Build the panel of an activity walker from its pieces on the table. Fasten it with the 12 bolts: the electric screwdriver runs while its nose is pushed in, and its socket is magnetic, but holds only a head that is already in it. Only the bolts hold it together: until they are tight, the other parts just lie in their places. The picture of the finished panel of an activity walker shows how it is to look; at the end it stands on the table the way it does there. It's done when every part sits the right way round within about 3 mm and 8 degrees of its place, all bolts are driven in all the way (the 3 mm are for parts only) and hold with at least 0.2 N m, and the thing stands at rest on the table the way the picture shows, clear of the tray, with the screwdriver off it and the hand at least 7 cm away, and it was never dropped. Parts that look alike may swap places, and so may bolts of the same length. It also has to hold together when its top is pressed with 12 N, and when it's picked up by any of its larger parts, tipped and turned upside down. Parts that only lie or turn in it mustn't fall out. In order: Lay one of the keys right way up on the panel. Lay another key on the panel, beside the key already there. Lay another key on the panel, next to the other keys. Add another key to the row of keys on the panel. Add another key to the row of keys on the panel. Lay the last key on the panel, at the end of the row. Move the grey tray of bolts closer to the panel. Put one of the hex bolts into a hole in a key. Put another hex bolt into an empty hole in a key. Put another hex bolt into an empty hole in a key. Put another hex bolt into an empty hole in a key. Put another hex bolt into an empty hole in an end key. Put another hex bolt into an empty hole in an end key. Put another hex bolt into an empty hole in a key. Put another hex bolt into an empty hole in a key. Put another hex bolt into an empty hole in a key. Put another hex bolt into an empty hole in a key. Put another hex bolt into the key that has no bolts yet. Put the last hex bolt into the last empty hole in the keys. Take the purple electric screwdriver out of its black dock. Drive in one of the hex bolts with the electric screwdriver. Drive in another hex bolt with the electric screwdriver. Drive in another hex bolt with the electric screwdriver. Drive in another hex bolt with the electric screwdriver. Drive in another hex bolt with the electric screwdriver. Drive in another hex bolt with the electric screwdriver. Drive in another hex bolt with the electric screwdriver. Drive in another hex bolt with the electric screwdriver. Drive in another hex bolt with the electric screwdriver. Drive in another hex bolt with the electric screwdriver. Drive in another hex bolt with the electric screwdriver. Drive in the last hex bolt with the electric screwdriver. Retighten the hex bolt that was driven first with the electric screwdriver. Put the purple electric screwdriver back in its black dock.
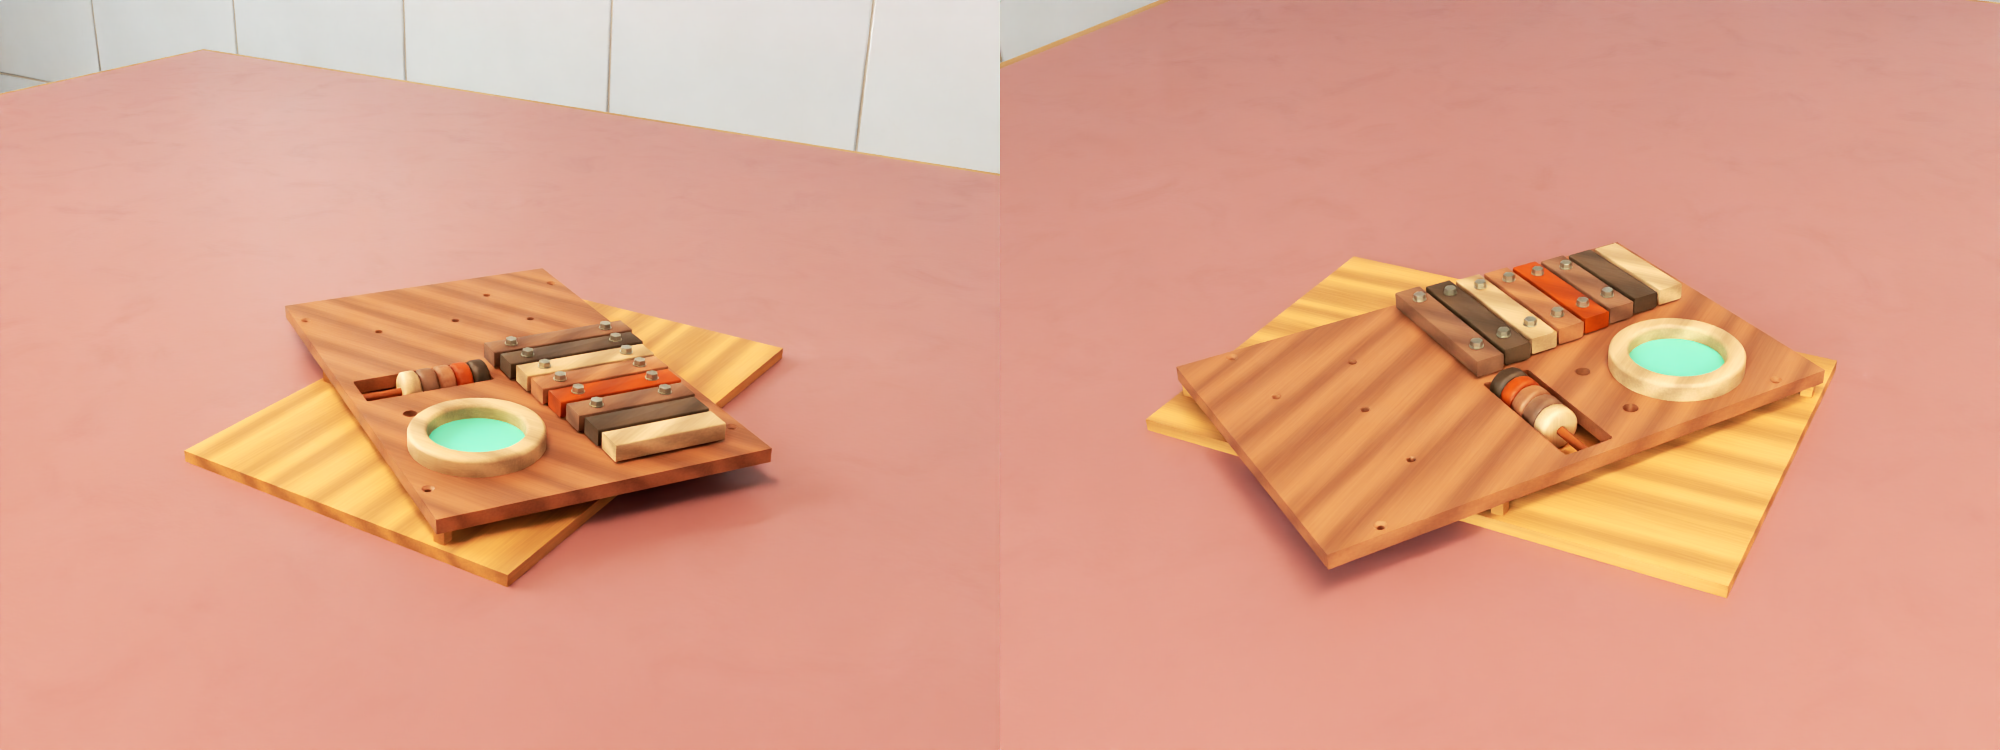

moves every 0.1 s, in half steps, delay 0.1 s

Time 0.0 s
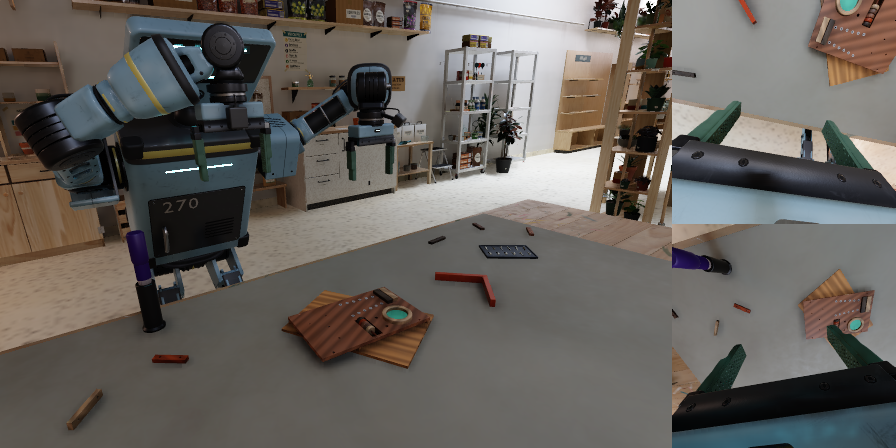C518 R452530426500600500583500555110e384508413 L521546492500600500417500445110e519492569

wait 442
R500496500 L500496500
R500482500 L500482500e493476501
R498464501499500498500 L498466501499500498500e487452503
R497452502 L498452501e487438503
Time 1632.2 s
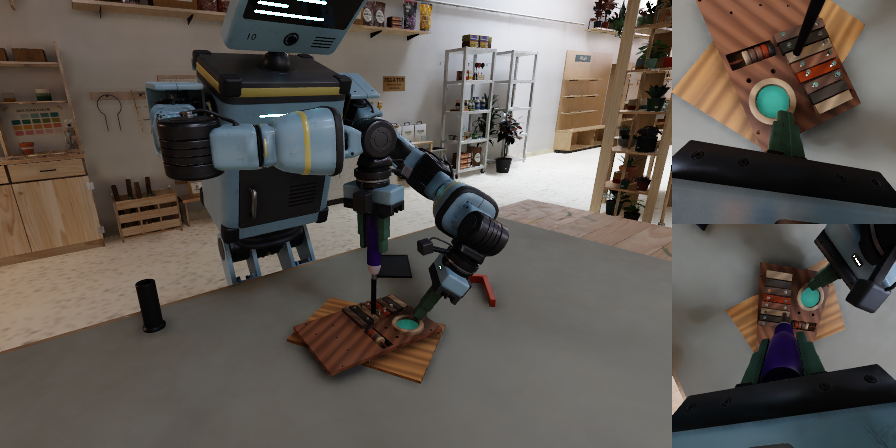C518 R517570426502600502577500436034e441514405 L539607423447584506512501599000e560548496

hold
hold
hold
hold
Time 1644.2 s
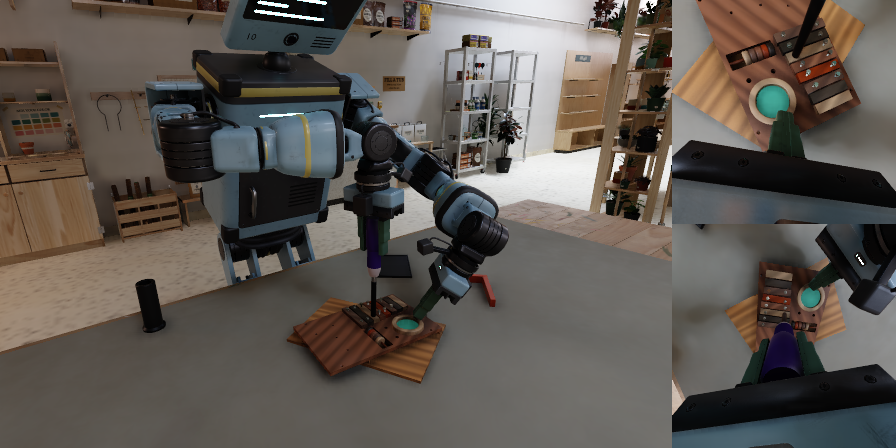C518 R517571426501600502577500436034e441515405 L539607423447584506512501599000e560548496

hold
hold
hold
hold
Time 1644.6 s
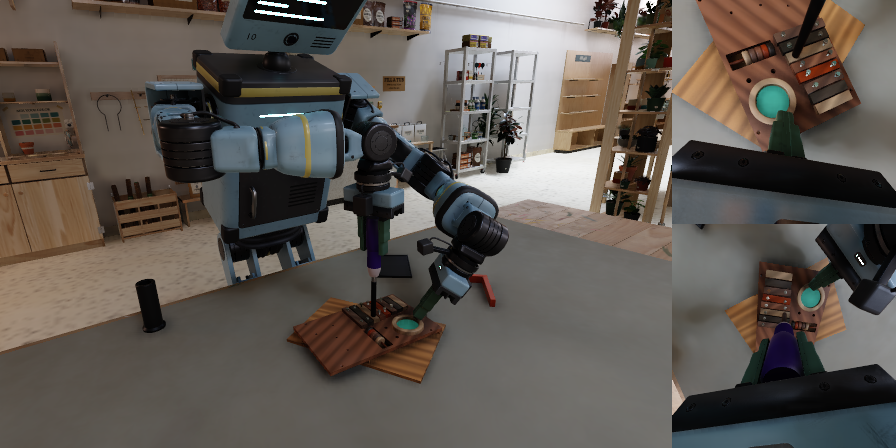C518 R517571426501600502577500436034e441515405 L539607423447584506512501599000e560548496

hold
hold
hold
hold
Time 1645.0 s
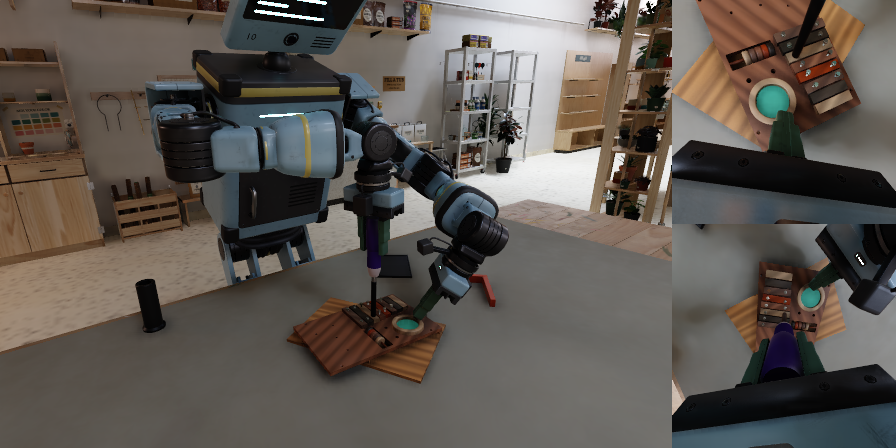C518 R517571426501600502577500436034e441515405 L539607423447584506512501599000e560548496

hold
hold
hold
hold
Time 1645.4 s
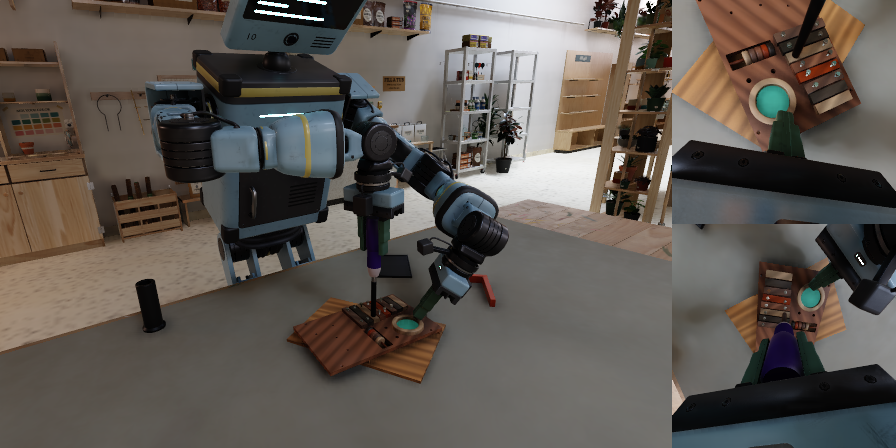C518 R517571426501600502577500436034e441515405 L539607423447584506512501599000e560548496

hold
hold
hold
hold
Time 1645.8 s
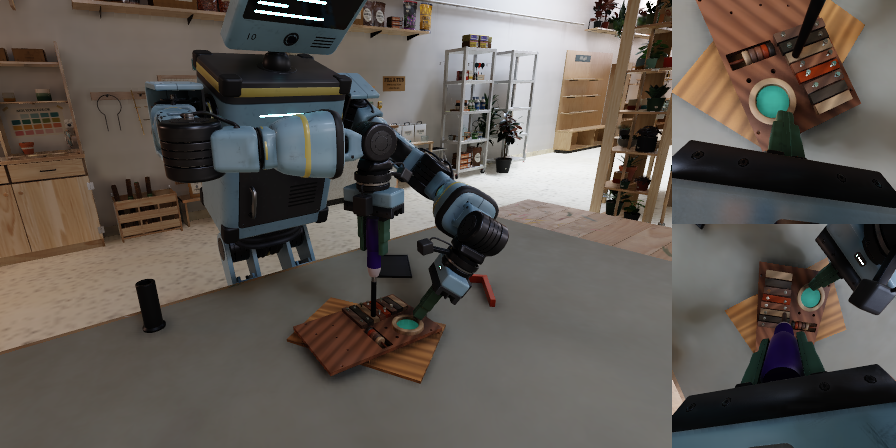C518 R517571426501600502577500436034e441515405 L539607423447584506512501599000e560548496

hold
hold
hold
hold
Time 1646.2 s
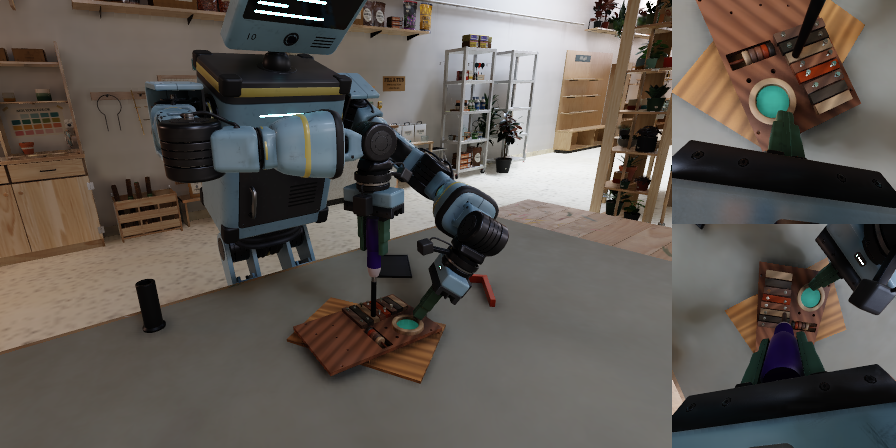C518 R517571426501600502577500436034e441515405 L539607423447584506512501599000e560548496

hold
hold
hold
hold
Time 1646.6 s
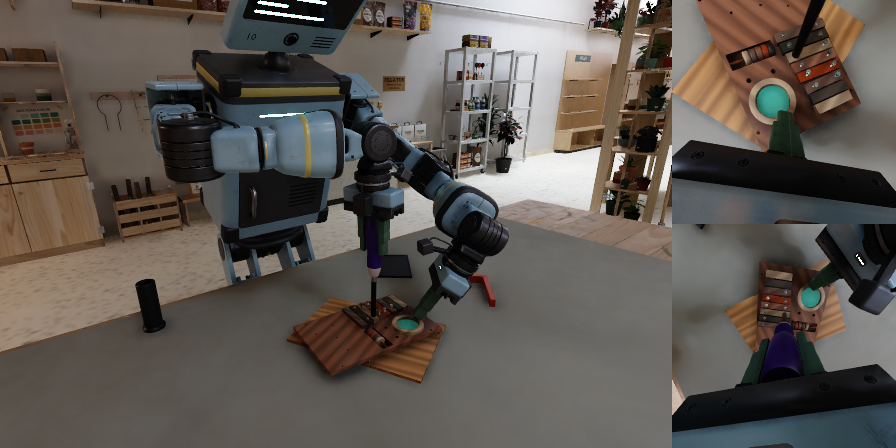C518 R517571426501600502577500436034e441515405 L539607423447584506512501599000e560548496

hold
hold
hold
hold
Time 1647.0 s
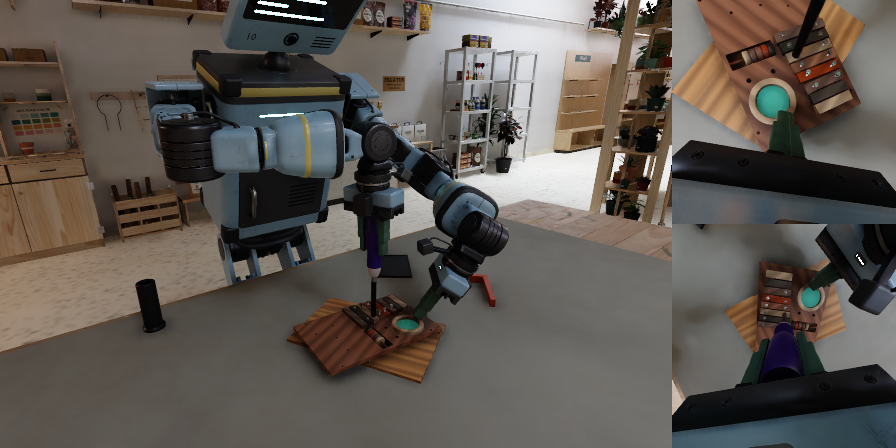C518 R517571426501600502577500436034e441515405 L539607423447584506512501599000e560548496

hold
hold
hold
hold
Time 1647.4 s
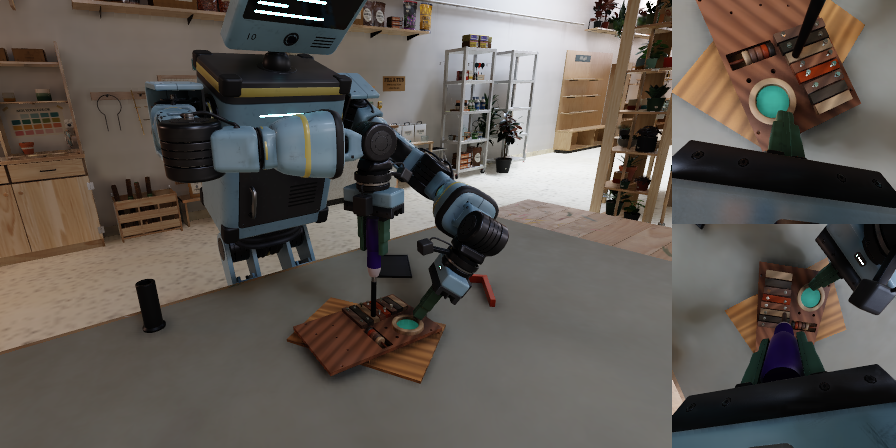C518 R517571426501600502577500436034e441515405 L539607423447584506512501599000e560548496

hold
hold
R502498499
R502496499
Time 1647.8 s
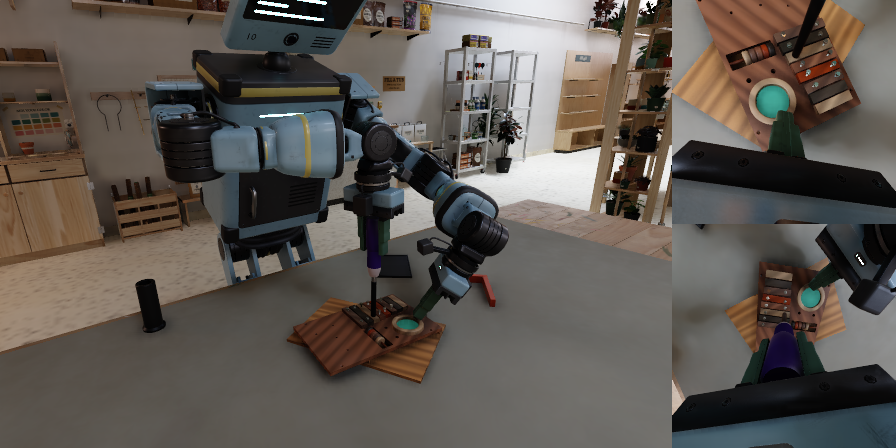C518 R517571426501600502577500436034e441515405 L539607423447584506512501599000e560548496

R502494499
R502490499
R502488499
R500490500
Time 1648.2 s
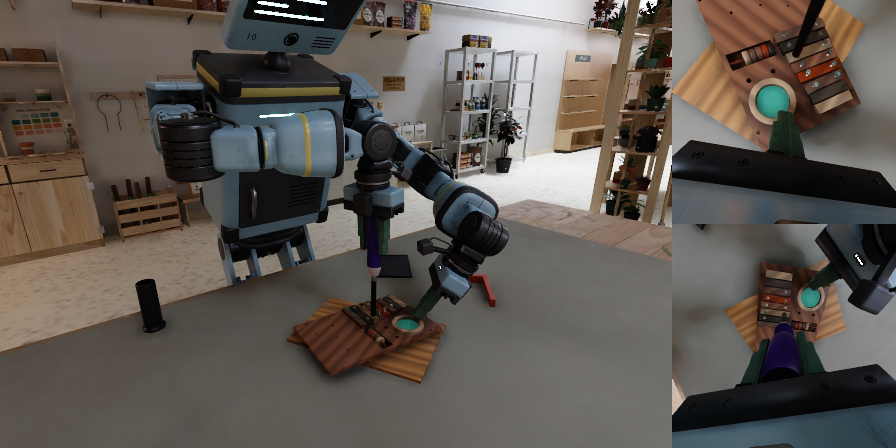C518 R517570426501600502577500436034e441514405 L539607423447584506512501599000e560548496

R497494505501496502500
R492496509501492502500
R486498518500486500500
R478496527500480500500
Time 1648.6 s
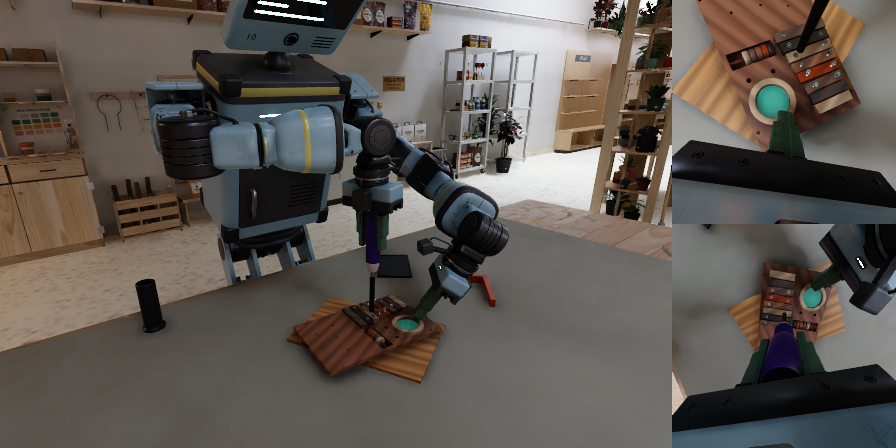C518 R515569428501600502579501439034e440514405 L539607423447584506512501599000e560548496

R478496527500482500500
R484496518500486500500
R492498509501492502500
hold
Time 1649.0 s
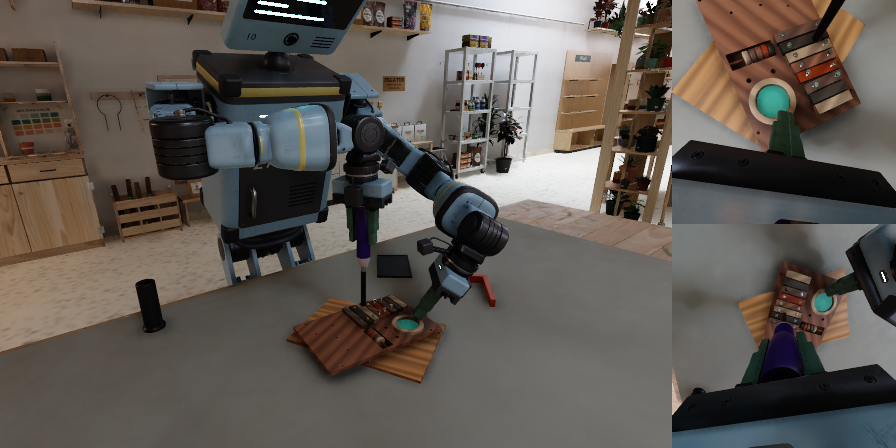C518 R511568433501600502586500449034e439513404 L539607423447584506512501599000e560548496

hold
hold
hold
hold
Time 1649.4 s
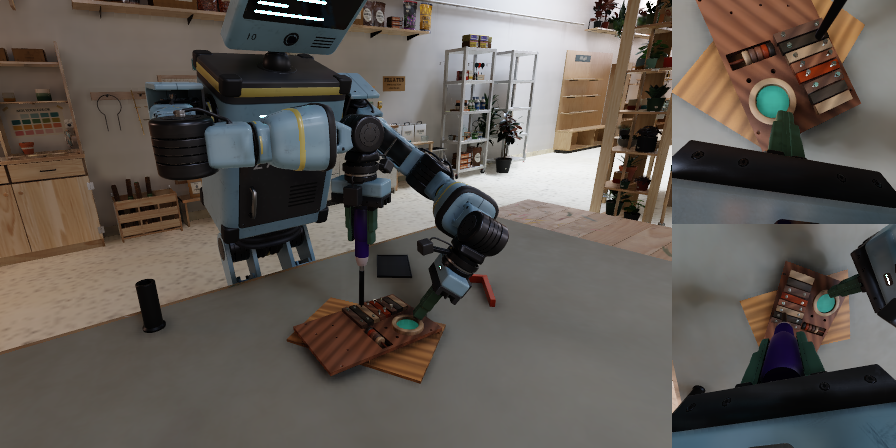C518 R511568433501600503586501450034e439513404 L539607423447584506512501599000e560548496

hold
hold
hold
hold
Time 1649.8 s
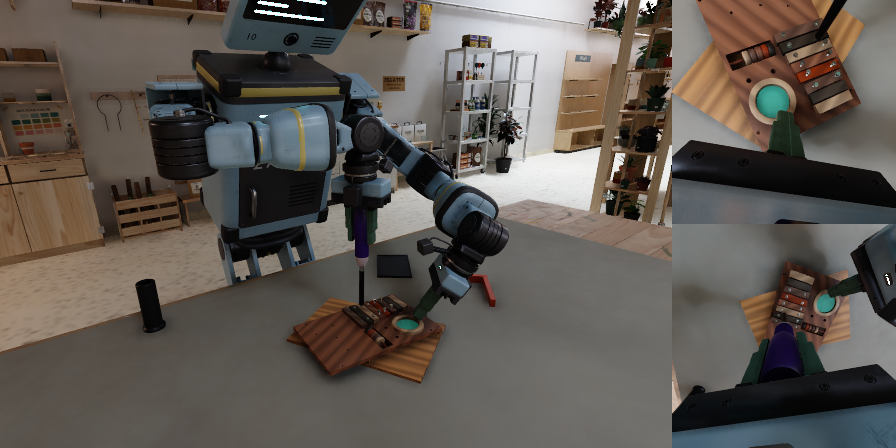C518 R511568433501600503586501450034e439513404 L539607423447584506512501599000e560548496

hold
hold
hold
hold
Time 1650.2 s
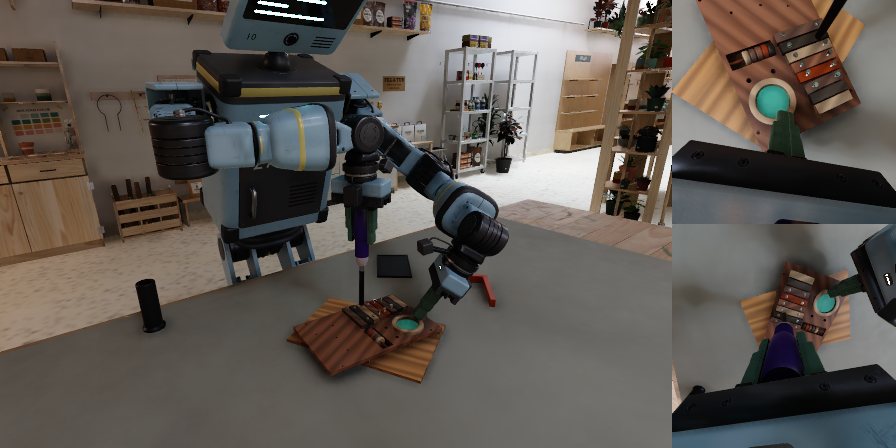C518 R511568433501600503586501450034e439513404 L539607423447584506512501599000e560548496

hold
hold
hold
hold
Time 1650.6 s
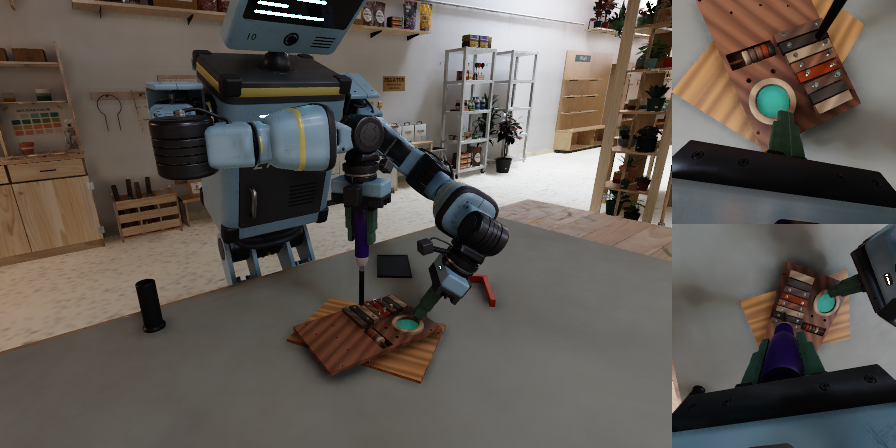C518 R511568433501600503586501450034e439513404 L539607423447584506512501599000e560548496

hold
hold
hold
hold
